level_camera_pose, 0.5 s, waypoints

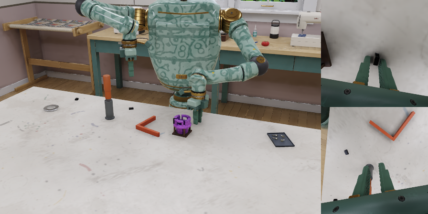R -140 464 1455, 1 100 -1, 16 -1 -99, 18. L 164 693 1419, 0 100 0, 65 0 76, 18. Base. Camera 705, -1 40 92, 100 1 0
R465616614501600499516499401018 L541673605500600500565500576018 B500500500

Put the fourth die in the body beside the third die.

R465616614500600499516499401018 L541673605500600500565500576000
